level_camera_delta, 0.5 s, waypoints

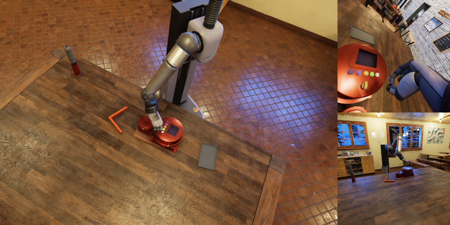R 44 1000 510, 2 100 -3, 45 -4 -89, 0, tips 15 33 90, 16 44 92, 6 37 56, -9 35 50. Base. Camera 1168, 9 85 52, 100 -10 0

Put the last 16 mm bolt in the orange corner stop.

R386532557500526501500t500503499i500498499m500501500r500500499 B500500500
